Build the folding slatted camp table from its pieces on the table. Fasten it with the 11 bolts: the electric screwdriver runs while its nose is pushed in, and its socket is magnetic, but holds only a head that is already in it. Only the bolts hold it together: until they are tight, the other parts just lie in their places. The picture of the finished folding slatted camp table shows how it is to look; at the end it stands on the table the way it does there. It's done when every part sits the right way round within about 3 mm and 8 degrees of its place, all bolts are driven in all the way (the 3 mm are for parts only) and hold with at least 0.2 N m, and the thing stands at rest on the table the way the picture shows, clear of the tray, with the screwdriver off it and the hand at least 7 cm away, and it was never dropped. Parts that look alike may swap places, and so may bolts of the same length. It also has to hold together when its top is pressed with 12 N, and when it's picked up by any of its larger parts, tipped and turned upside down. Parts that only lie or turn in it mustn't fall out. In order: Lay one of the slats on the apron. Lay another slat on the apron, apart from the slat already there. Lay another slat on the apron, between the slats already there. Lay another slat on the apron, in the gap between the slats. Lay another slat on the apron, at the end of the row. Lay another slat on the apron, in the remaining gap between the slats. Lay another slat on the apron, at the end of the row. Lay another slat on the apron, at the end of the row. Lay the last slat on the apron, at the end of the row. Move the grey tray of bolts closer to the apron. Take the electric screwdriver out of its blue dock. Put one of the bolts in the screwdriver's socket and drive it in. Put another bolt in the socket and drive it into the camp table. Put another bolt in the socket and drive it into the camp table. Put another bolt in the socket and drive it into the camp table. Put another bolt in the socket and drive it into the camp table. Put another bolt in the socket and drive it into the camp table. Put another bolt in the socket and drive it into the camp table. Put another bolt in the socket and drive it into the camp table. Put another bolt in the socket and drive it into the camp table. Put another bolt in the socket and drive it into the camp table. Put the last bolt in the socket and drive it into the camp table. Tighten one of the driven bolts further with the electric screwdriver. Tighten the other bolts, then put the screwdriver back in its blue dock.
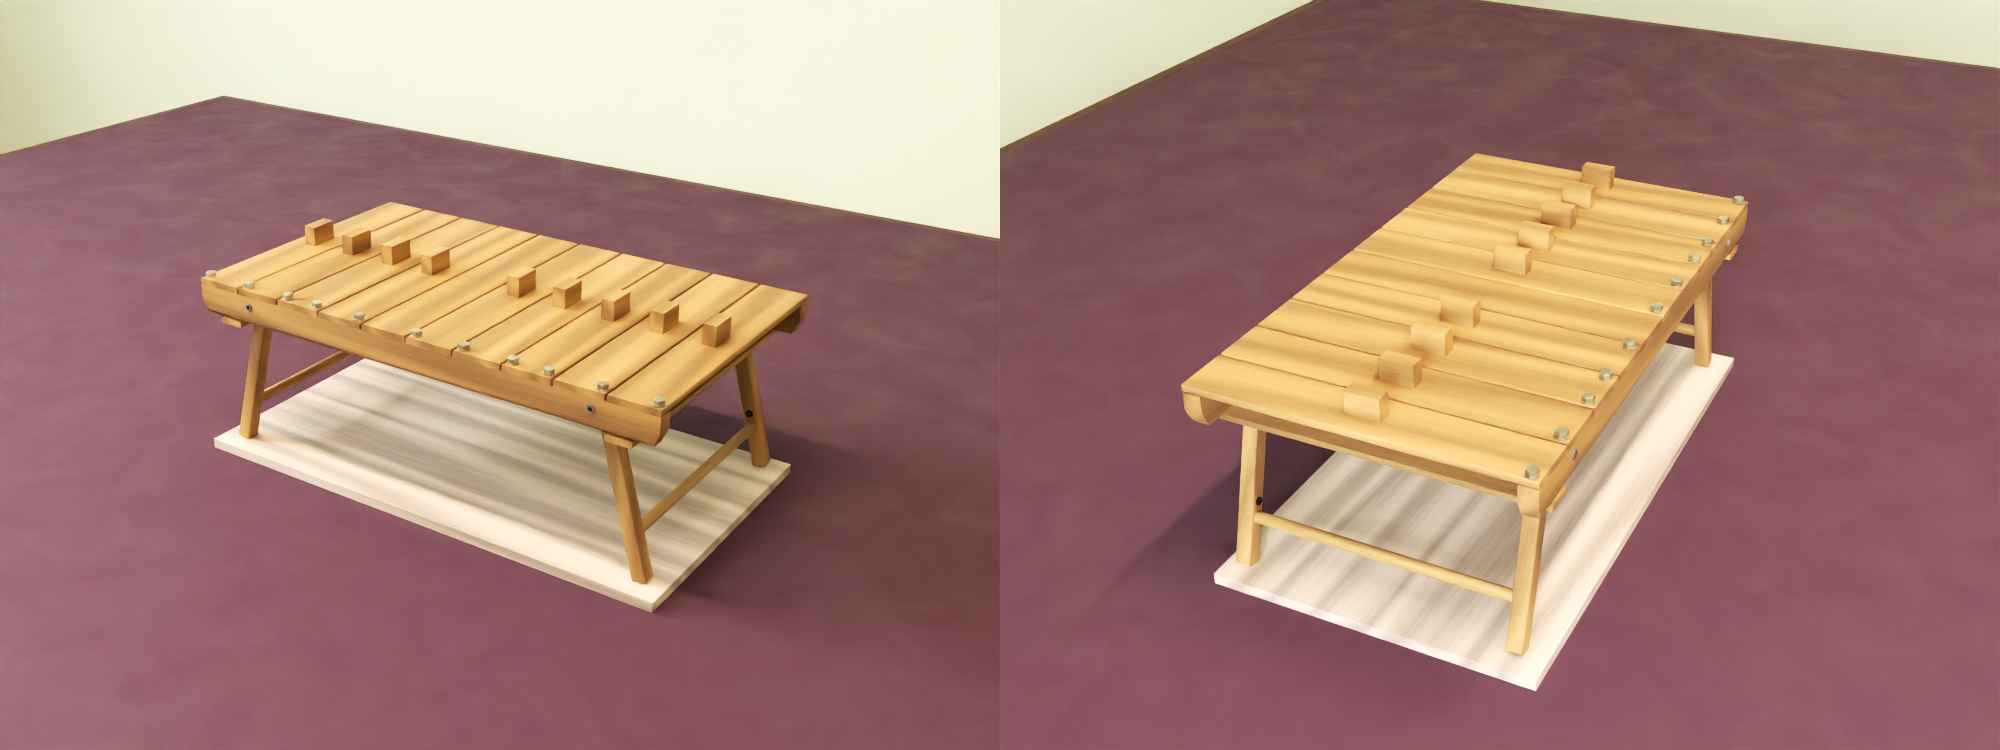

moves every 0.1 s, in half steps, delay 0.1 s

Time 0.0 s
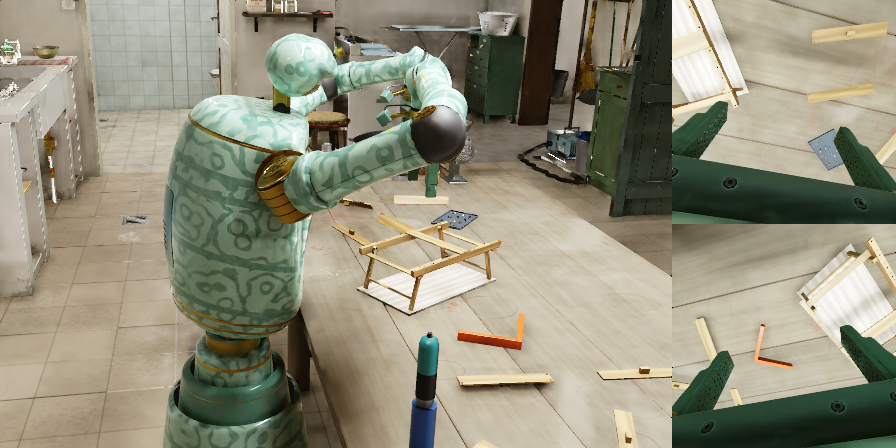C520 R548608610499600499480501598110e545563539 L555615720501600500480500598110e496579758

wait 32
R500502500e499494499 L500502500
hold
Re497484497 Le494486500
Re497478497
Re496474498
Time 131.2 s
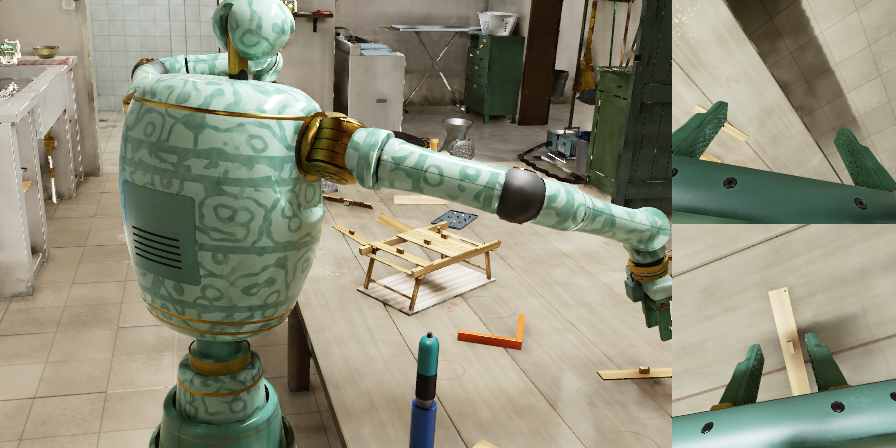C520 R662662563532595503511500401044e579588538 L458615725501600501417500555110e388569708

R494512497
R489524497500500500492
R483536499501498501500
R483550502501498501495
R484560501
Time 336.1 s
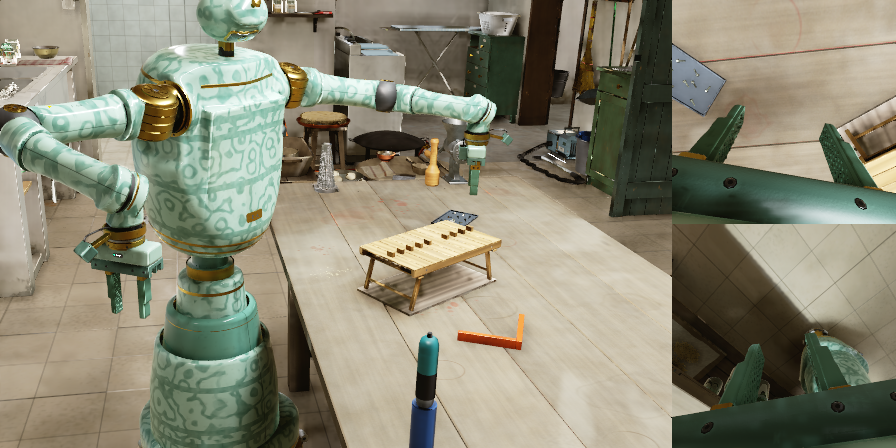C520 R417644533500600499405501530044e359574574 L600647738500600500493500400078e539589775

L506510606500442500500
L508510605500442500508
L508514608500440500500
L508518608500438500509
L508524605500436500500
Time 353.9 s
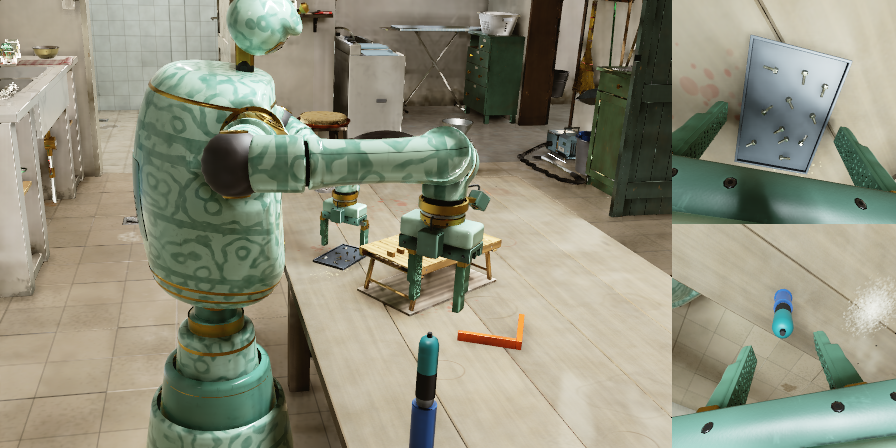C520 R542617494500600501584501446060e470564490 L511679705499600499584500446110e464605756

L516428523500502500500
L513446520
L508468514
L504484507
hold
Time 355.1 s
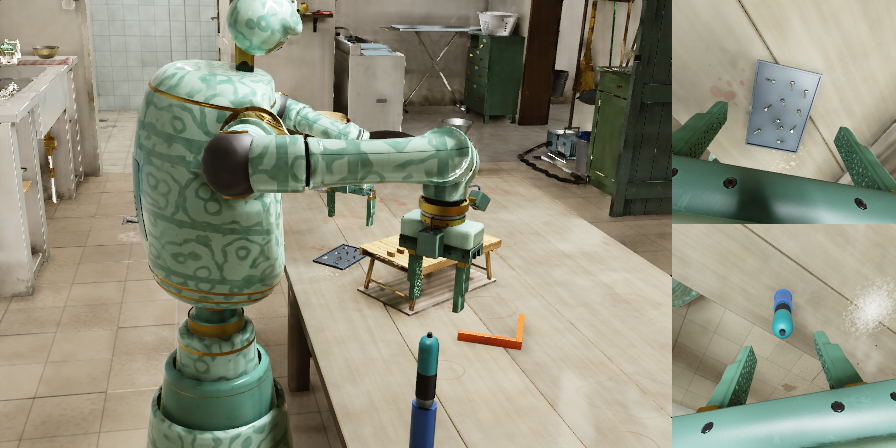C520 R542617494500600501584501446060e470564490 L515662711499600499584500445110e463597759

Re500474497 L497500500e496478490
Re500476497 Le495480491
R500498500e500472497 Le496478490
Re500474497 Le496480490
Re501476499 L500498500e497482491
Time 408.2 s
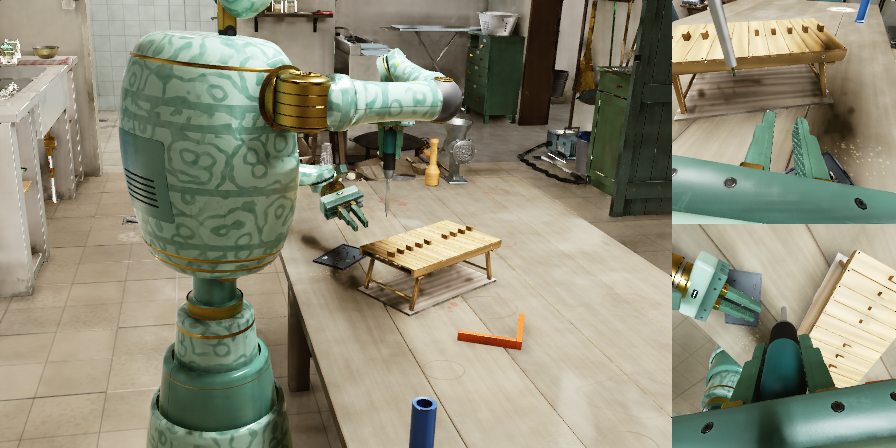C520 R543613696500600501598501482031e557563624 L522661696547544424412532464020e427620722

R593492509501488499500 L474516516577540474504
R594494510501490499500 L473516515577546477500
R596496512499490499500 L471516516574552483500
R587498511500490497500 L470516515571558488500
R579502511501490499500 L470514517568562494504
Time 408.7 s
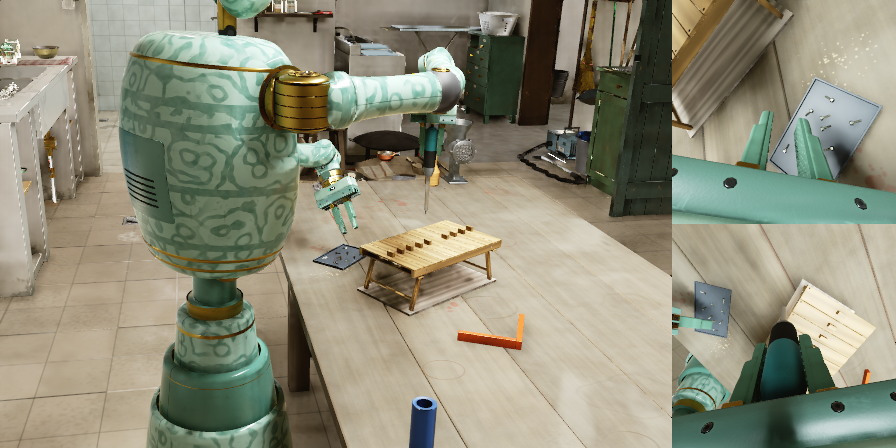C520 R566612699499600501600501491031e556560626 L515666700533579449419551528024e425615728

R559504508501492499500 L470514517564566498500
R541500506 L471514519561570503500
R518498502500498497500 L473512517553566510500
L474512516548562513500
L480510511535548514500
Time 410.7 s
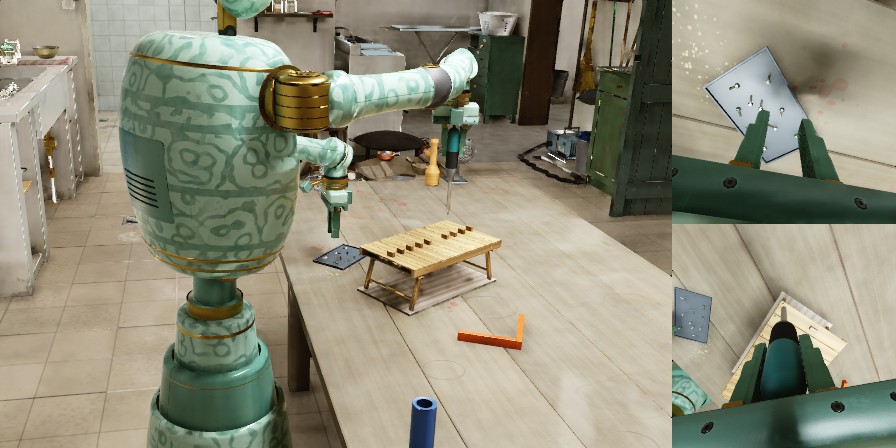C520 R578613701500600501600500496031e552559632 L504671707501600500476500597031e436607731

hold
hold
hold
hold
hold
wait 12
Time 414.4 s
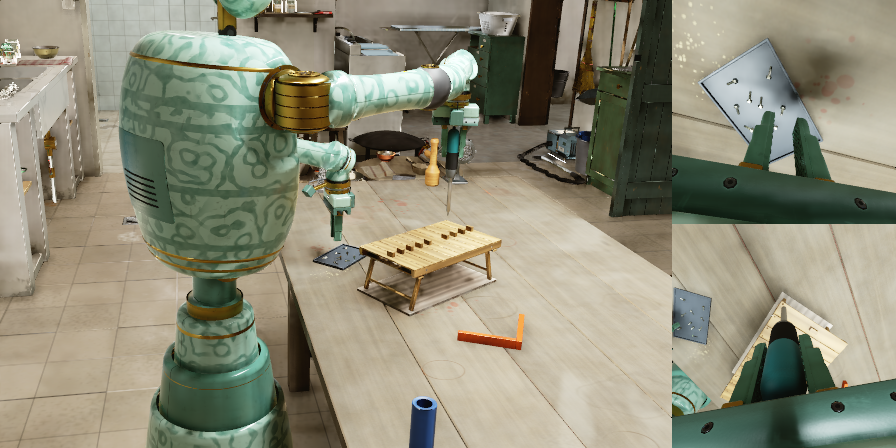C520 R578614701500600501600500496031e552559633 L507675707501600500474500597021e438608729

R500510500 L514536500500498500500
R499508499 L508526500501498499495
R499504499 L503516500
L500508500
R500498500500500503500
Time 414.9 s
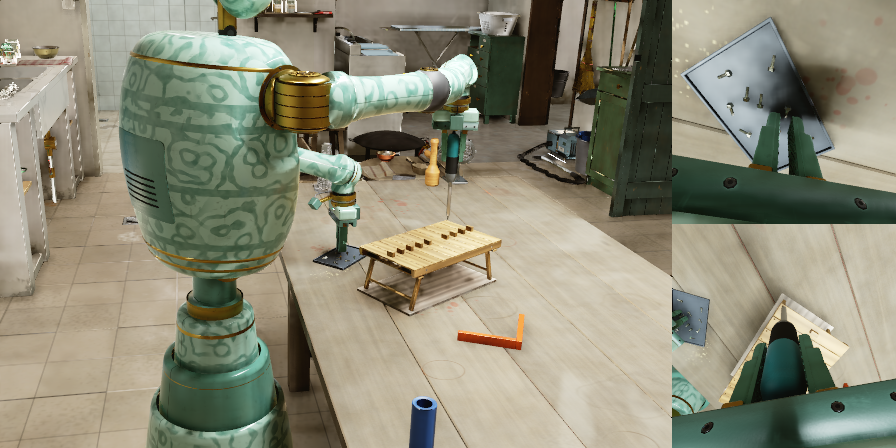C520 R579616702500600501600500496031e551561633 L510683708501600501473500596011e441611724

hold
R497496500500500500500
L497498500500500500503
hold
hold
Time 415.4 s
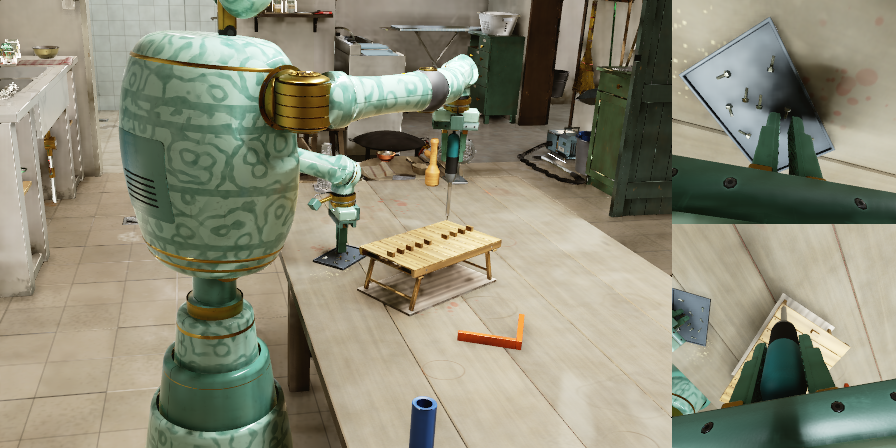C520 R578616702499600501600501496031e551561634 L510683708501600501473500596014e441611724

L500500500500500500496
hold
R500500500
R500502500
R499504501
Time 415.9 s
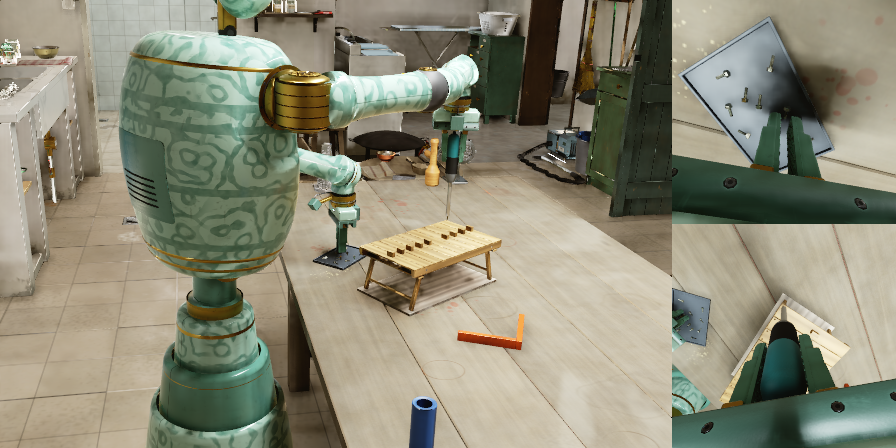C520 R579617702499600501600501496031e551561634 L510683708501600501473500596009e441611724

hold
R497500500 L499498499500500500503
R497502497 L499498499500500500503
L500498500500500500503
R500500497 L500500500500500500503
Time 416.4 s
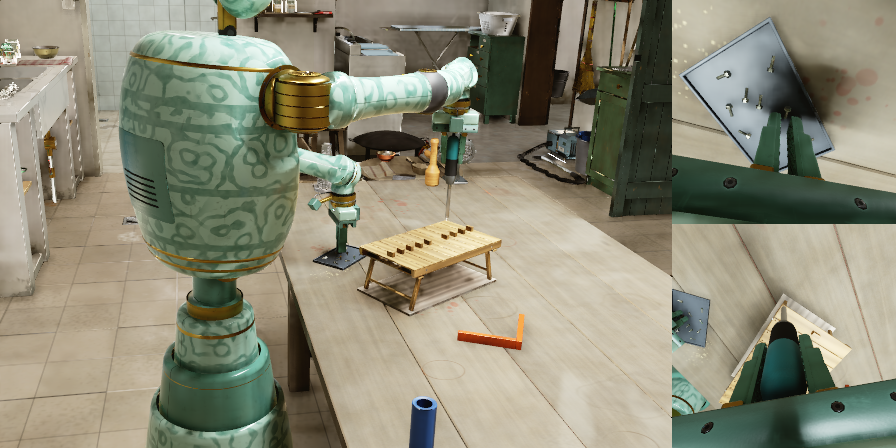C520 R578618702499600501600501496031e551562634 L510683708501600501473500596009e441611724

R500500497 L499500499500500500503
R501500499 L499498499500500500503
R503500500 L499498499500500500497
hold
R500500500
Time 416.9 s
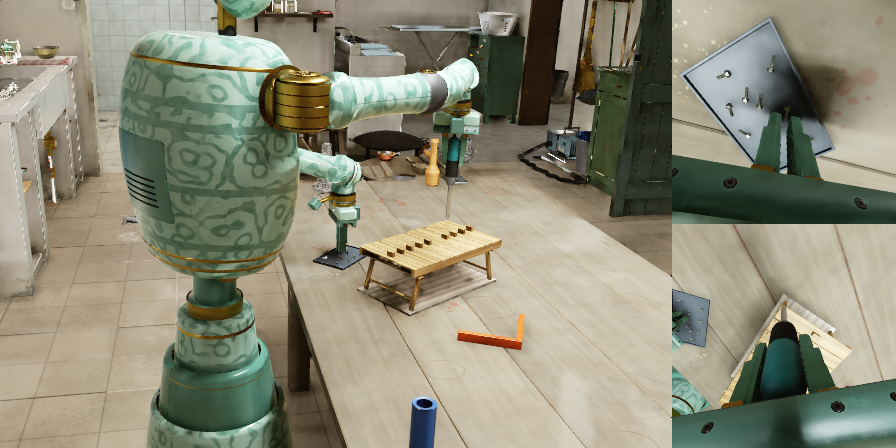C520 R579619702498600501600502496031e550562634 L510683708501600501473500596008e441611724

R497500500
hold
R499500499
hold
hold
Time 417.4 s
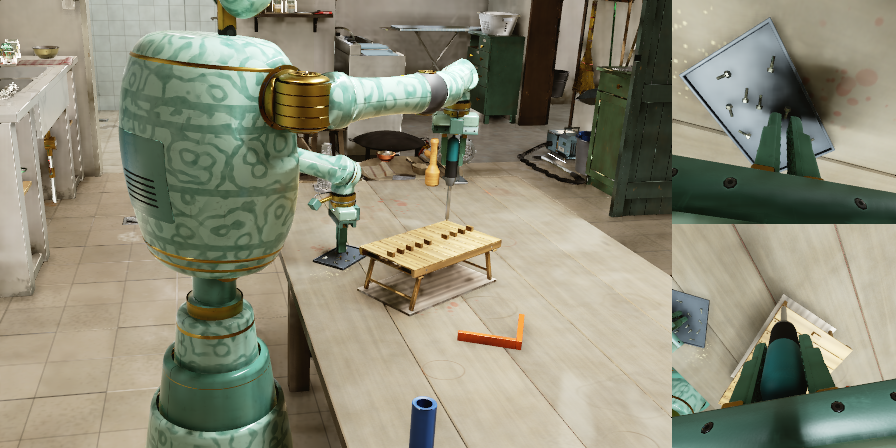C520 R578619702499600501600501496031e550562634 L510683708501600501473500596008e441611724

hold
hold
Re500486500
hold
hold
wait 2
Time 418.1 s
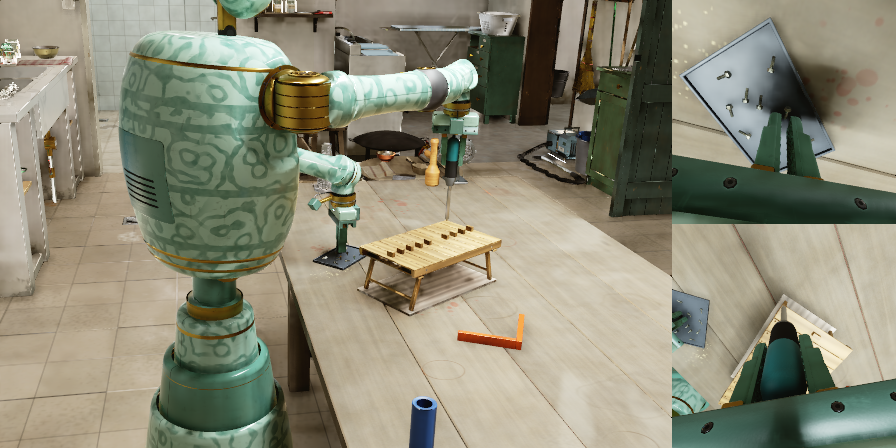C520 R578619702499600501600501496031e551561634 L510683708501600501473500596008e441611724

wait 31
R500504500
R500506500
R500508500
R500510500
hold
hold
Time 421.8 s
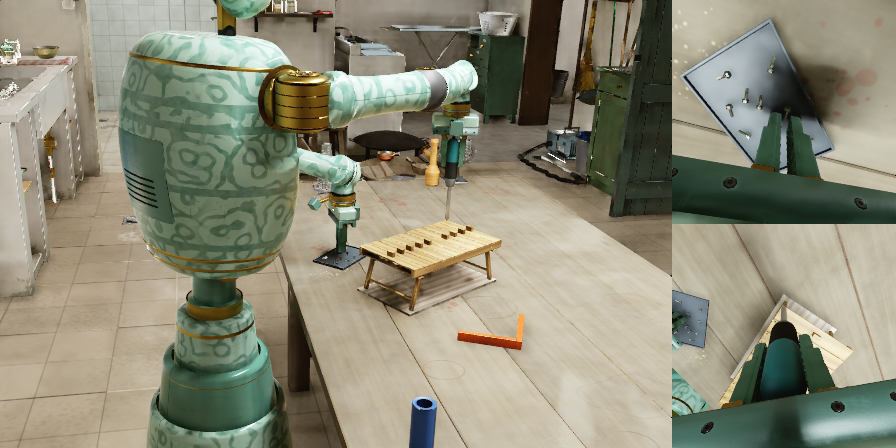C520 R578620702499600501600501496031e550561635 L510683708501600501473500596008e441611724

hold
hold
hold
hold
hold
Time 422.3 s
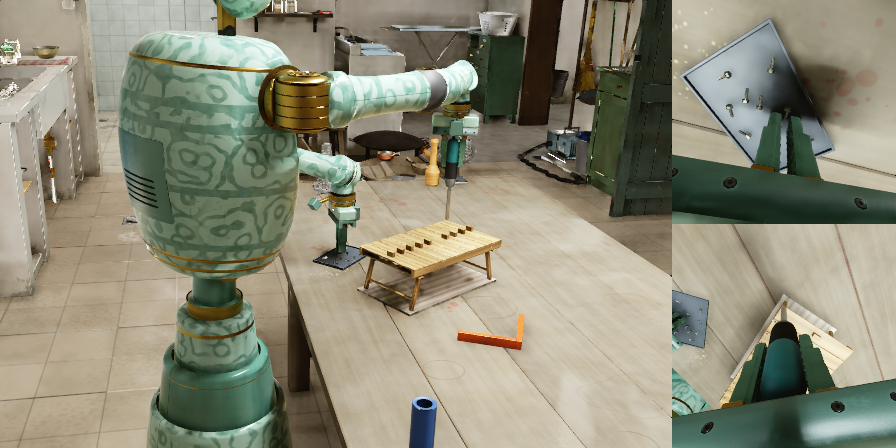C520 R578620702499600501600501496031e550561635 L510683708501600501473500596008e441611724

Re501496499
R501508499
hold
R500506500 L500502503
L500504503
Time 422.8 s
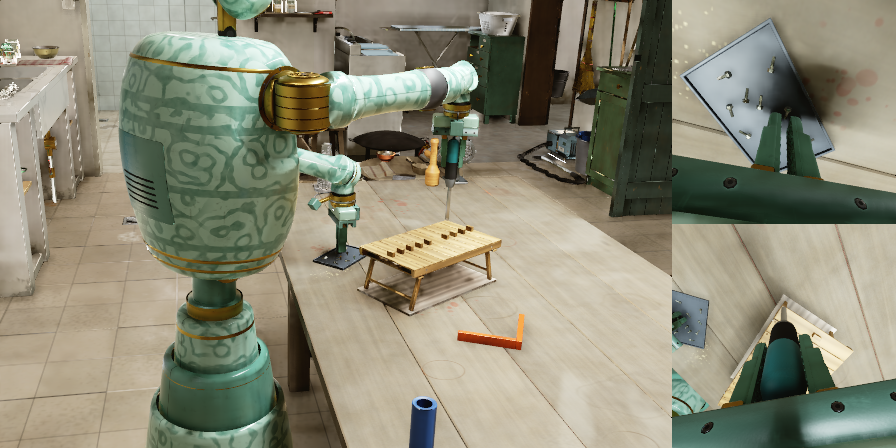C520 R578620702499600501600501496031e550560635 L510683708501600501473500596008e441612725

R500508500 L500508500
L500510500
L500508500
L500506500
hold
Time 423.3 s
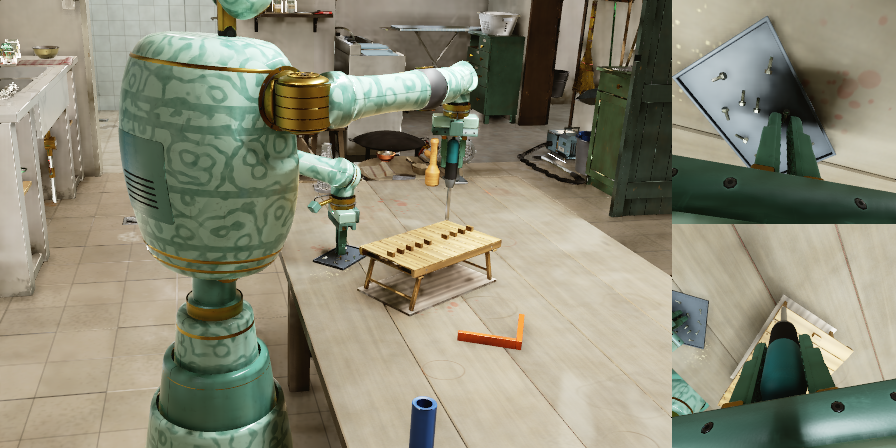C520 R578620702499600501600501496031e550561635 L509685708501600501473500596008e441612724

R500508500
hold
hold
R501508499
hold
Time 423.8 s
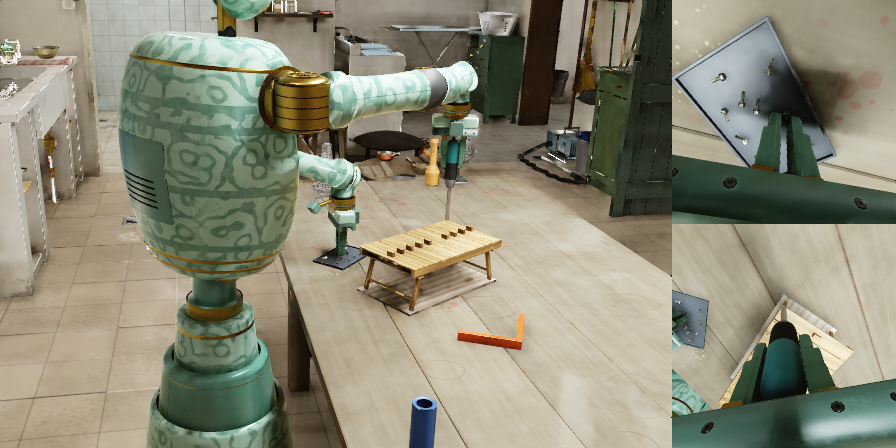C520 R578620702499600501600501496031e550561635 L509685708501600501473500596008e441612724

hold
R500508500 L500500500500500500497
hold
L500498500500500500497
L500492500
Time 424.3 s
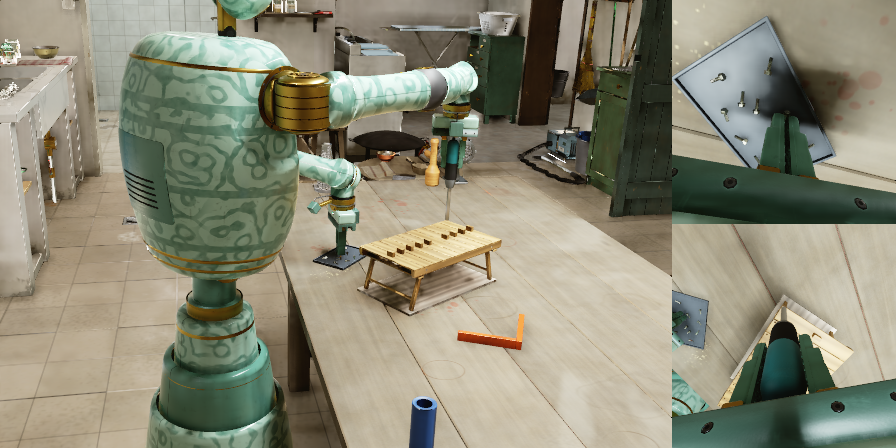C520 R578621702499600501600501496031e550561635 L509685708501600501473500596002e441612724

R500508500 L501482499499498499500
L506466495497490497505
L513452488495478494500
L529440478489460488500
R501508499 L544434467482442487500
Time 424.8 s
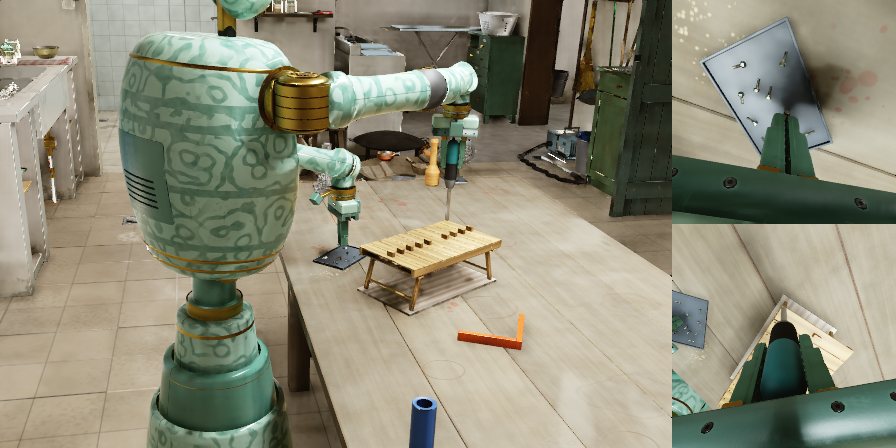C520 R578621702499600501600501496031e550561635 L512677706505600498461504592002e440611726

L555438462475428485500
L562446458471418483500
R500508500 L564452457467416485500
L562456455462418486500
L562458455457420489500
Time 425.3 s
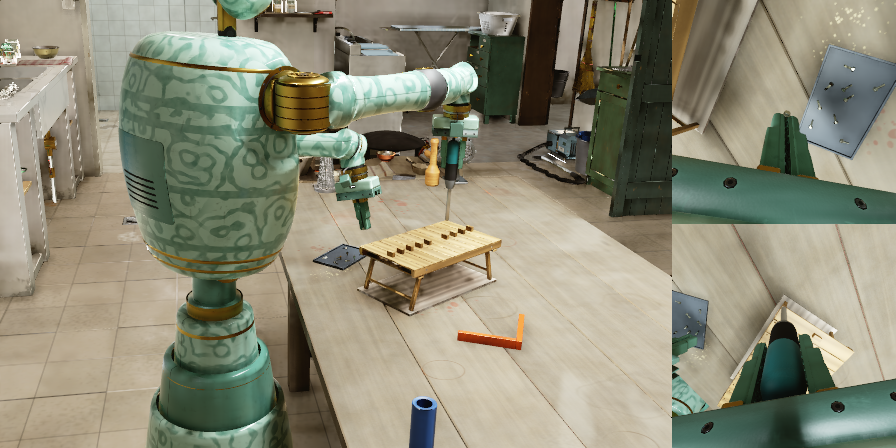C520 R578621702499600501600501496031e550561635 L528662696526595484414530541002e443610725

L564462454454422491500
R500508500 L562468453449422495500
L562472453445424497500
L559476455442428500500
L557482458442434502500
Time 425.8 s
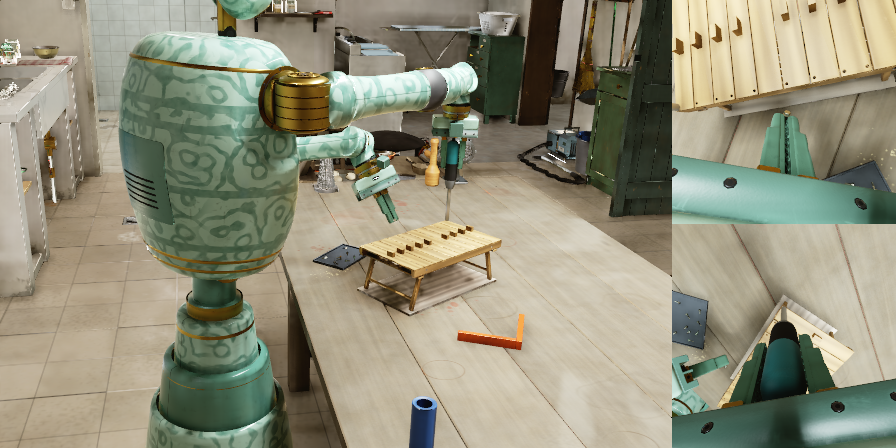C520 R578621702499600501600501496031e550561635 L546652683550580467418531452002e447616714

R501508499 L554492461442440502500
L548502466448448503500
L535512476462464503500
R499508499 L522518485474478502500
L511520495487488501500
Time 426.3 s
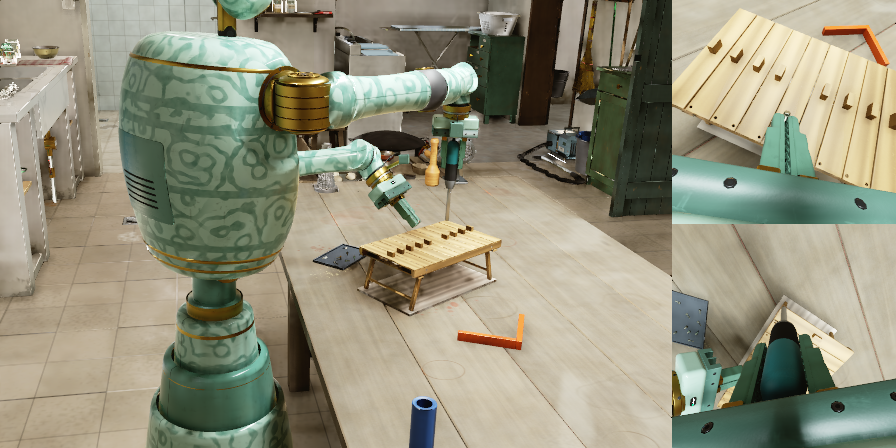C520 R579621702499600502600501496031e550561635 L557652676563567460444503417002e450620704

L504518499
L501512501
L501508501
R501510499 L500504500
hold
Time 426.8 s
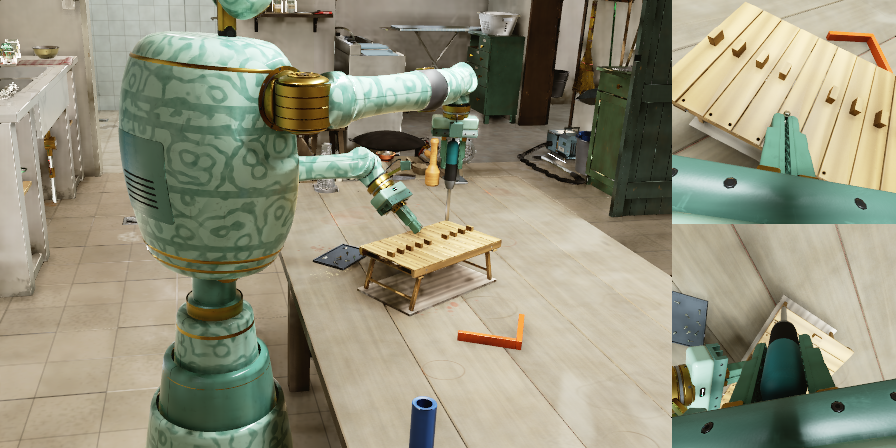C520 R578621702499600502600501496031e551561634 L558655675564565460447500415002e450621702

R500508500
hold
hold
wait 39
R500504500
R500498500
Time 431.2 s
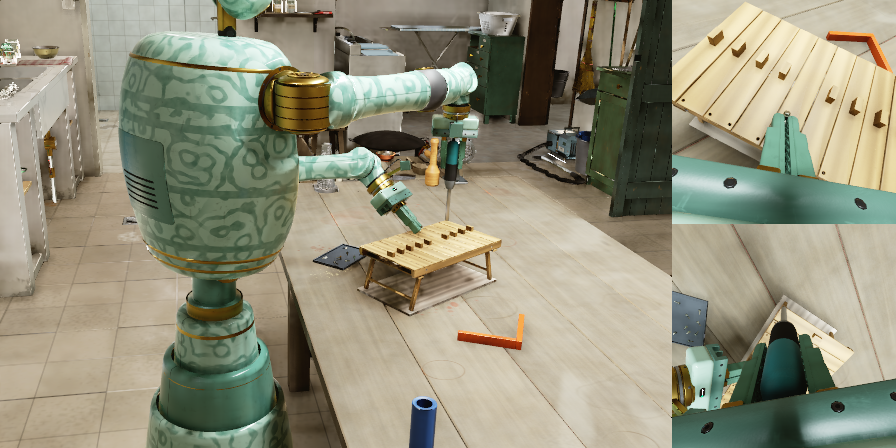C520 R578621702499600501600501496031e550561635 L558655675564565460447500415002e450621702

R501492499
R501484499
R501474499
R500468500
R497476500 L499500501
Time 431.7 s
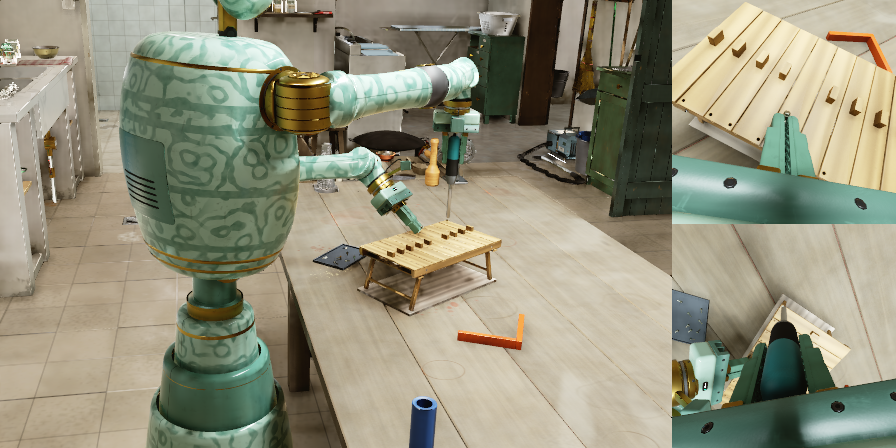C520 R579617702499600501600501496031e551559634 L558655675564565460447500415002e450621702

R494484500 L496492504
R489486497500502500500 L488484508499502499500
R468484495500508500500 L474482516496506496500
R444480492500516500500 L458484523489512491500
R421480489500522500500 L441492533482520487500
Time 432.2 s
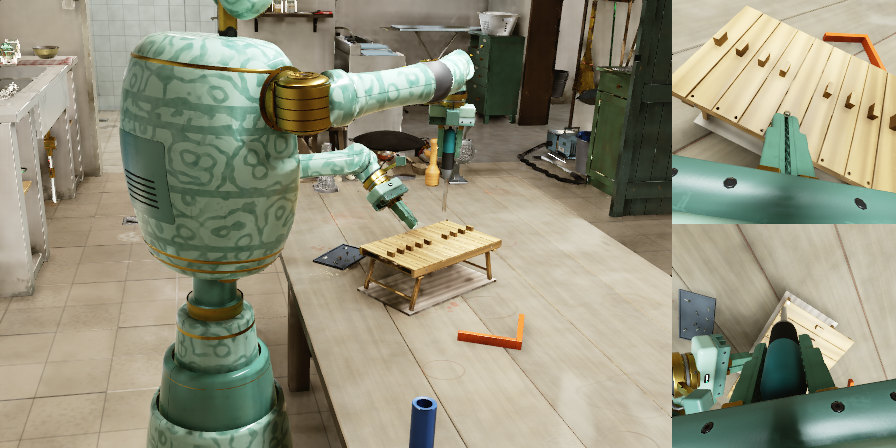C520 R574613701500600501600500492031e552556632 L555652678564563457444500417002e447622704

R406482487500528500500 L425500540475528479500
R397490484499532501500 L419506543470534474500
R390498482499532501500 L421512541467536468500e460510504
R393506480500530503500 L429522536468534469500
R395506478500530503500 L440530529471528472500
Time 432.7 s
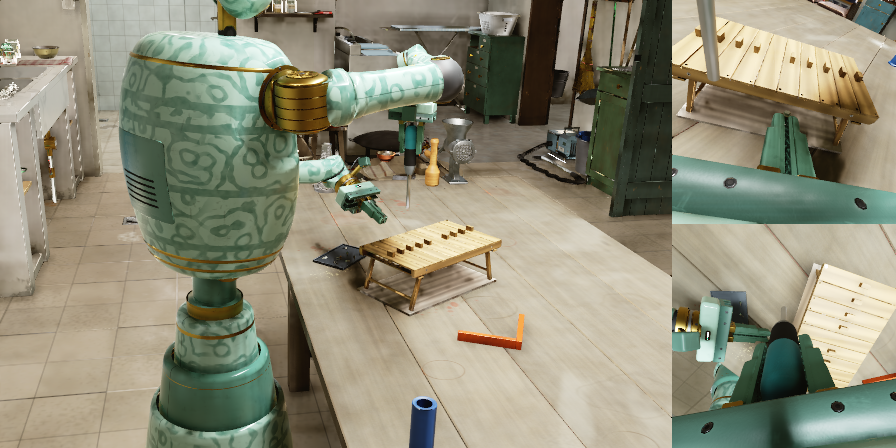C520 R549611697501600501594500466031e557554625 L535654688559535428424497436002e432626711

R402512477499530501500e501526501 L457530521479520481500
R412516479499528501500 L476522512489512488500
R433518484499520501500 L490512504495504494500
R458514487500512500500 L496504498
R479508492
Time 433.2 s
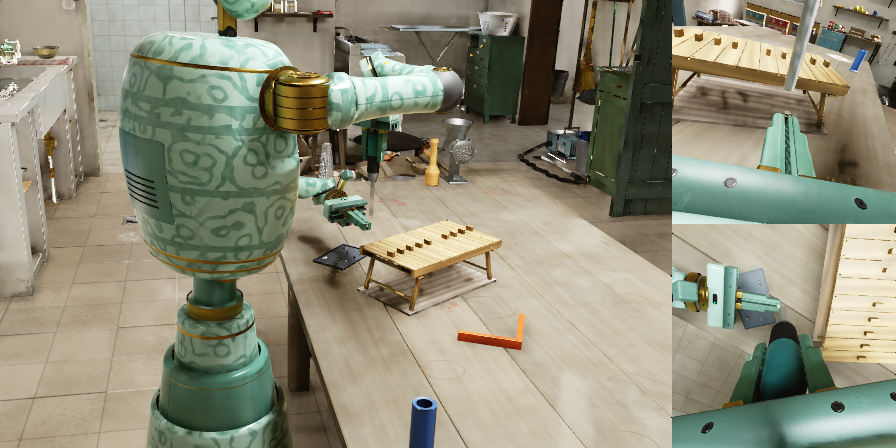C520 R527615691500600501584500445031e557560625 L527659692553518417416500446002e435625710

R492502497
L500500500
hold
hold
R499496499
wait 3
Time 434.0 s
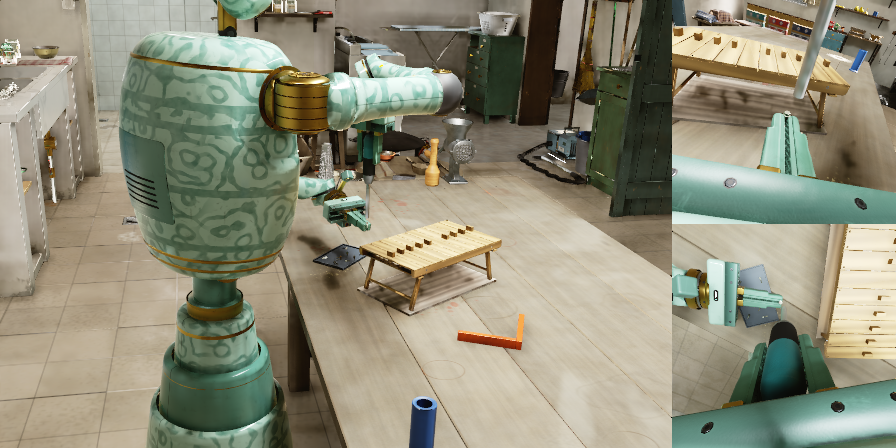C520 R526616691500600501583500444031e557561625 L527660692553518417416500446002e435625710

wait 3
R499500501
R498502504
R500504508
R501508510
R501510507
R498510504
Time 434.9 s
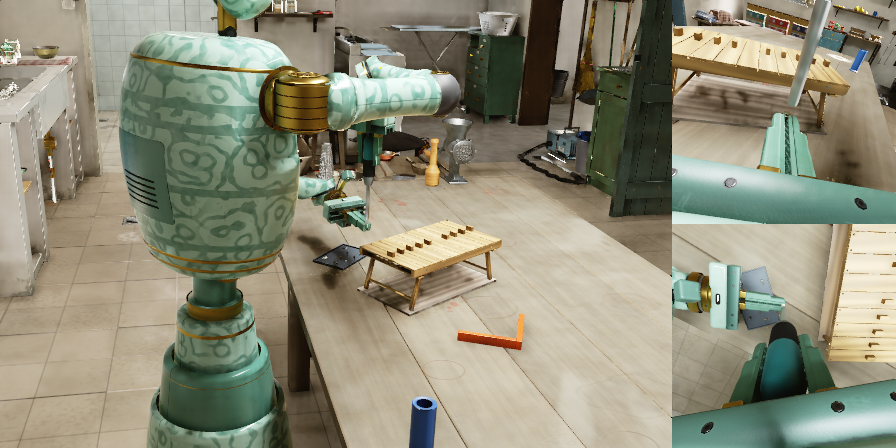C520 R526618693500600501583500444031e556562627 L527660692553518417416500446002e435626710

R499506501
R500504500
R500502500500492500500
R500502500500476500500
R499500501500454500500
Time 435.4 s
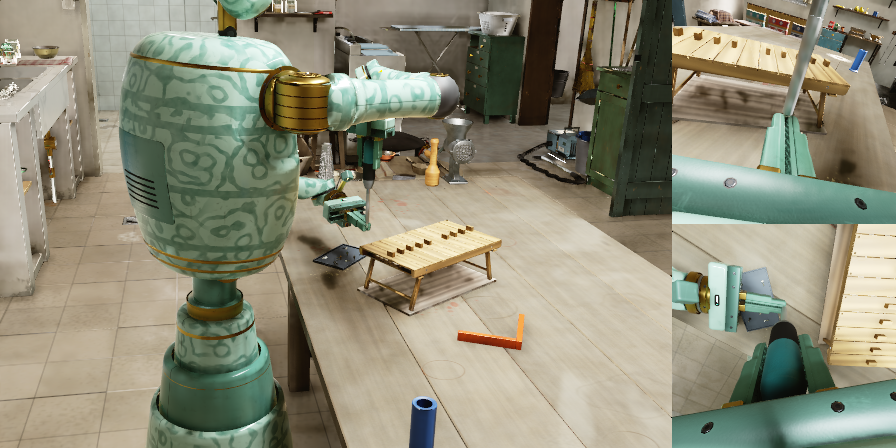C520 R526620693500600501587500451031e556562627 L527660692553518417416500446002e435626710

R497500503500432500500
R497500503500420500500
R496502498501416501500
R497502494501416501500
R499502493501416501500
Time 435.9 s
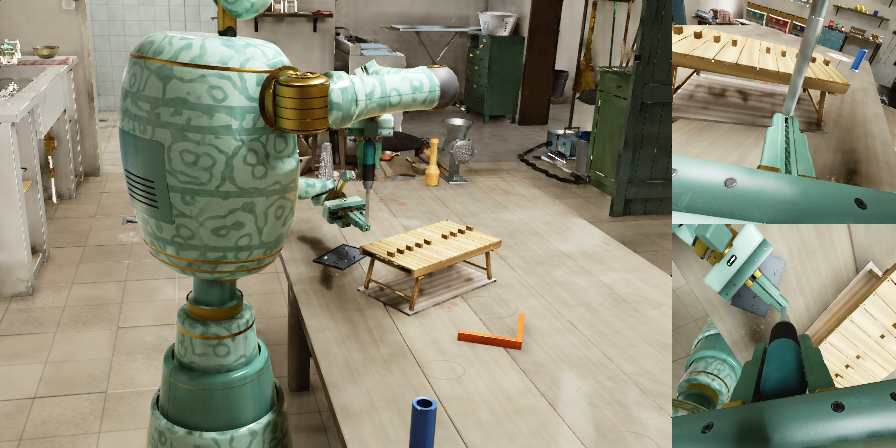C520 R525620694500600501599500512031e555559628 L526660692553518417416500446002e435626710

R500502494500416503500
R503502497499418501500
R503502500499448501500
R500502503500496500500
R497502503499540499500
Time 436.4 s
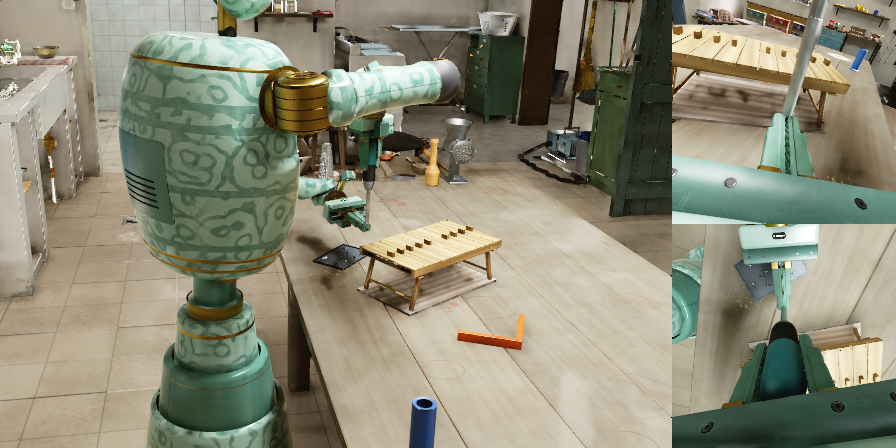C520 R526620693498600501574501568031e556555627 L527660692553518417416500446002e435626710

R496502501500568500500
R497502497500582500500e503526497
R499502496501586501500
R500504497501588501500
R500504497500588500500
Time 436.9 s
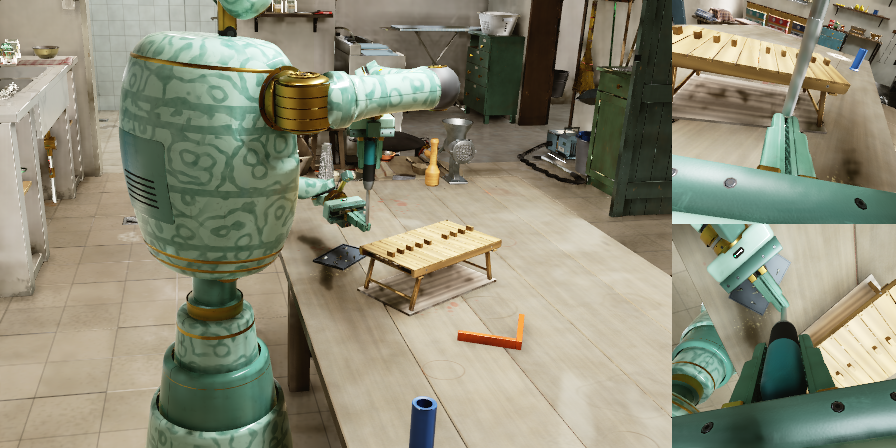C520 R526620693500600501600500501031e556560627 L527660692553518417416500446002e435625710

R500502500500576500500
R500502500499562501500
R500500500500526500500
R499500499500482500500
R499500499500470500500
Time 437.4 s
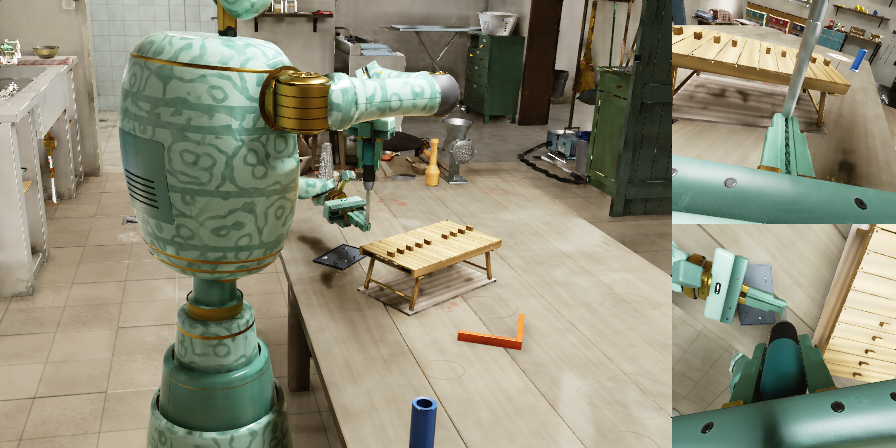C520 R526621693500600501593500464031e556562627 L527660692553518417416500446002e435625710

R499500499500482500500
hold
hold
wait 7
R500496497 L500498500500500500514
L500498500500500500513
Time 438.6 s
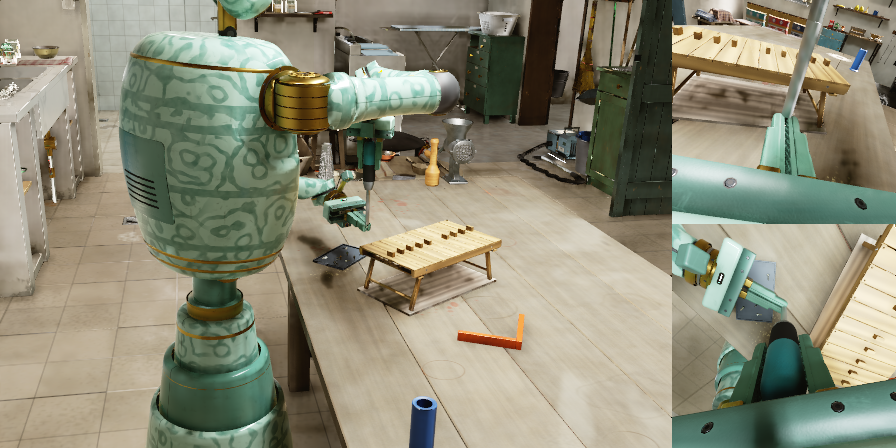C520 R526620693500600501597500476031e556561627 L527660692553518417416500446002e435625710

hold
hold
hold
hold
hold
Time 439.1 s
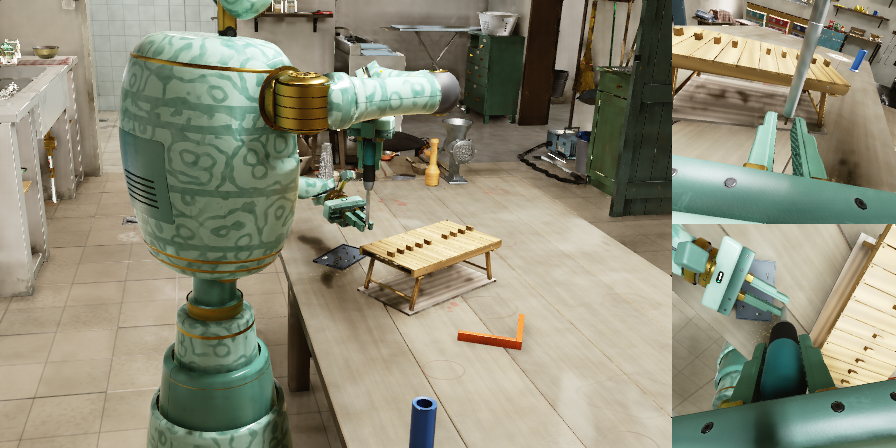C520 R526620693500600501597500476031e556561627 L527660692553518417416500446015e435625710

R499492501
R499486501
R497480500 L499498499
R499476499
R499480499
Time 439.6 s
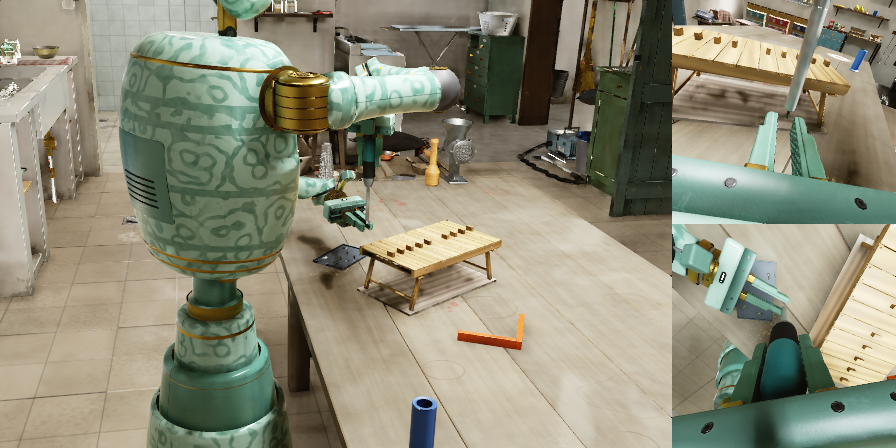C520 R526618693500600501597500476031e556560627 L527660692553518417416500446015e435625710

hold
hold
hold
hold
hold
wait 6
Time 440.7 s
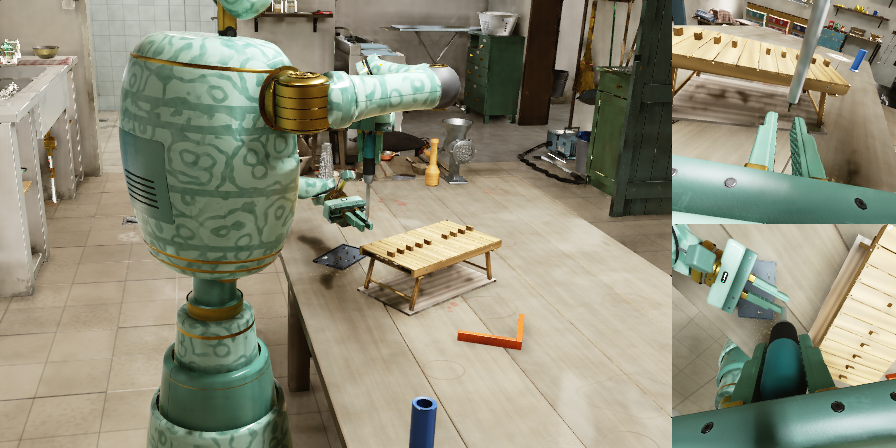C520 R526616693500600501597500476031e556558627 L527660692553518417416500446015e435625710

hold
hold
hold
hold
hold
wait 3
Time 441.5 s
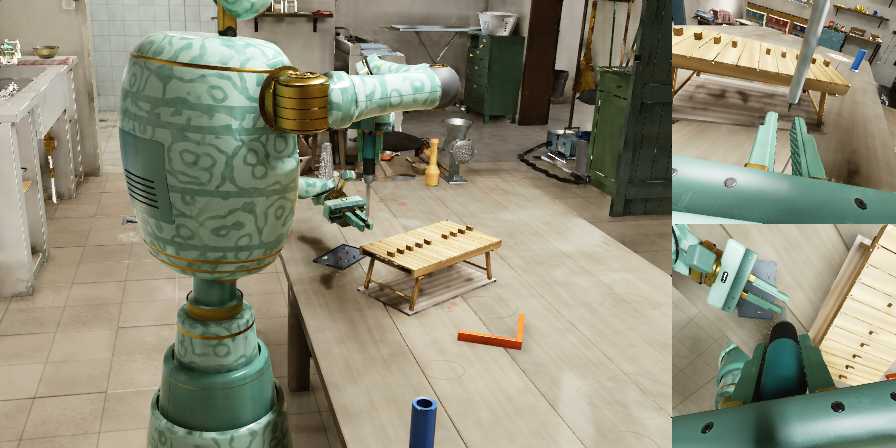C520 R526616693500600501597500476031e556558627 L527660692553518417416500446015e435625710

R507494499 L497498503501502499500
R520488501500498500500 L493496507504502496504
R544482503500494500500 L488498508519506488500
R566478504500492500500 L484500507536510477500
R583480504500490500500 L481502504555518468500
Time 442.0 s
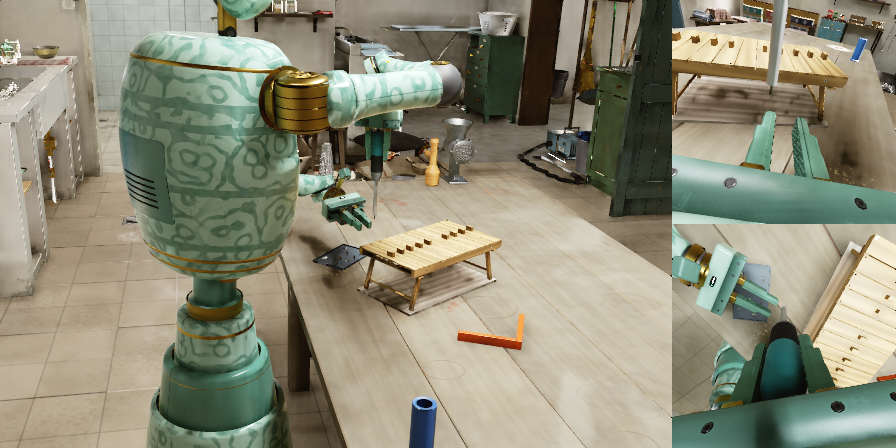C520 R532614694500600501598500479031e556557626 L525659693552523418415510449019e434625711

R596486503501488499500 L480506499568524458500
R603488505501486499500 L480510497575532454500
R602488506501486499500 L479512495574538456500
R597494505500488500500 L477512496572546460505
R590502503500488497500 L477512496571550464504e493498504
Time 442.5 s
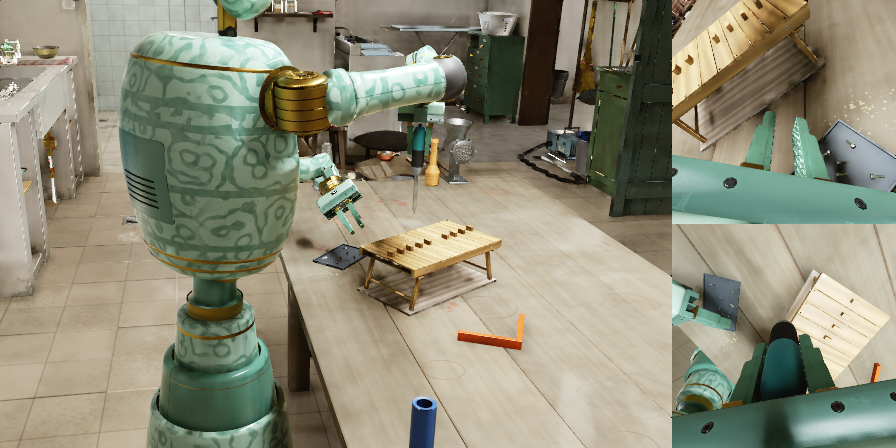C520 R559611696499600501600501490031e558553623 L520662693545556430421562498020e425627713

R571506499500490497500 L477512496569556468500
R542506499 L476512495566560471500
R520504498501498499500 L476512498563566474500
L477510499560570479503
L476510501557574485500
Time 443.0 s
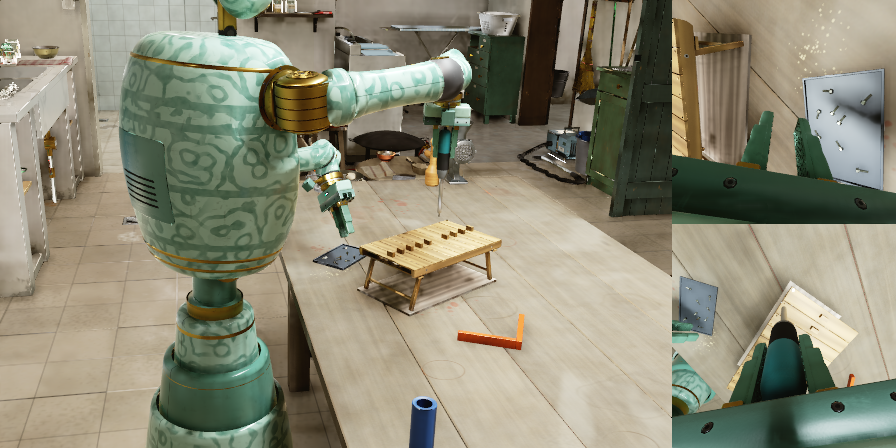C520 R572613696500600501600500496031e557554624 L513666692529585456467552579026e425625716

L475510499554578490500e521488508
R500498500 L473510501551580496500
L476508501548580502504
L477508499544576506500
L480510497538572508500
